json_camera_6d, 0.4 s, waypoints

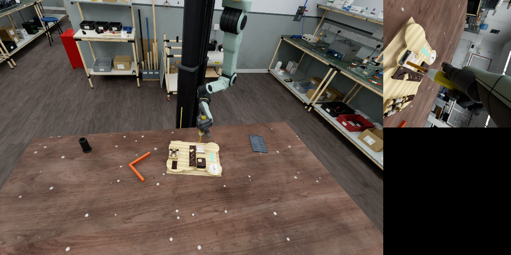R 14 22 931, -67 70 -24, 73 58 -36, 0, tips 80 115 95, 28 41 86, 6 39 69, -16 37 60. Base. Camera 1592, 9 -73 -68
{"arm": {"position": [0.014, 0.022, 0.931], "rotation": [0.113, 0.424, 0.899, 0.729, 0.579, -0.365], "gripper": 0.000, "thumb": [0.080, 0.115, 0.095], "index": [0.028, 0.041, 0.086], "middle": [0.006, 0.039, 0.069], "ring": [-0.016, 0.037, 0.060]}, "base": [0.000, 0.000, 0.000]}

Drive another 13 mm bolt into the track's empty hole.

{"arm": {"position": [0.160, 0.029, 0.913], "rotation": [-0.096, 0.054, 0.994, 0.816, 0.576, 0.047], "gripper": 0.000, "thumb": [0.079, 0.114, 0.096], "index": [0.028, 0.041, 0.082], "middle": [0.006, 0.042, 0.068], "ring": [-0.016, 0.042, 0.058]}, "base": [0.000, 0.000, 0.000]}
